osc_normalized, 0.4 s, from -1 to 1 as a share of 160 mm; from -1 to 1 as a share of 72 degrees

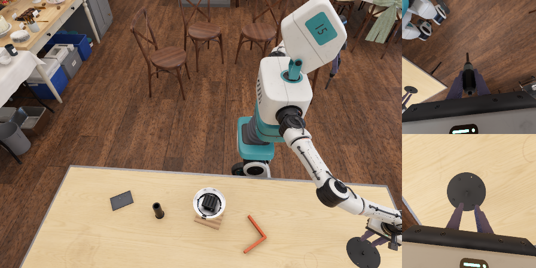R 423 -588 827, -1 0 -100, -85 53 1, 34. L 394 251 1145, 27 -16 -95, 49 87 -1, 30. Base. Camera -281 -964 2026, -6 63 -77, 100 5 -3

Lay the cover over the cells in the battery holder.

[-0.005, -0.185, -0.047, 0.002, 0.003, -0.113, 0.46, 0.000, 0.000, 0.000, 0.000, 0.000, 0.000, 1.00, 0.000, 0.000, 0.000]
